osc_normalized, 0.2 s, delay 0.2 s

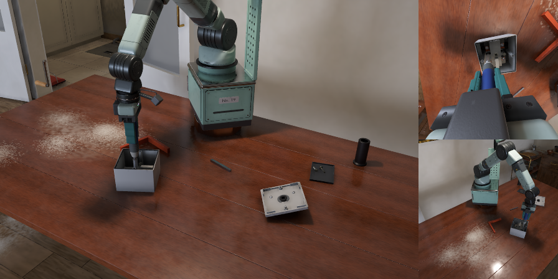R 367 352 186, 0 0 -100, -28 -96 0, 29. Camera 419 1519 820, -21 -85 -49, -97 24 1

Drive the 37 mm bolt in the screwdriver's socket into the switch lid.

[0.000, 0.000, 0.118, 0.000, 0.000, 0.000, 0.99]
